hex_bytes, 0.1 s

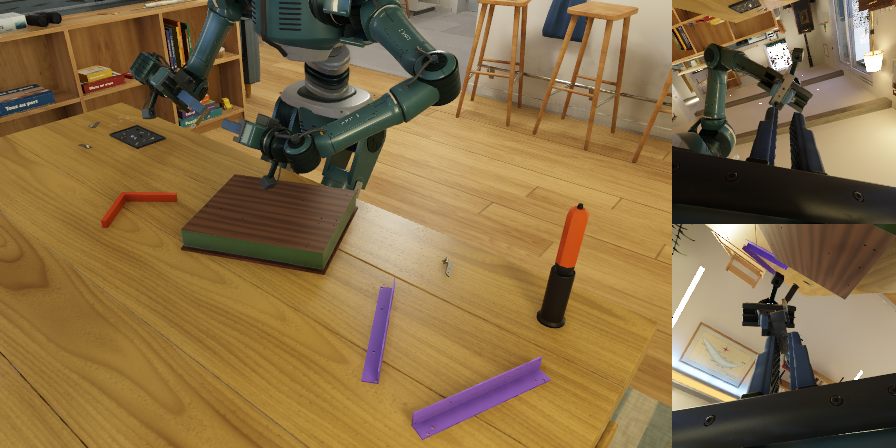R -300 446 1209, 73 27 -63, 29 71 64, 11. L -221 453 1132, -76 0 66, -57 -50 -66, 14. Base. Camera 661, 0 52 85, 100 0 0

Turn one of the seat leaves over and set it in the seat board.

76C7AE8BB8B8741914FFF800800800800800800DEC800800800
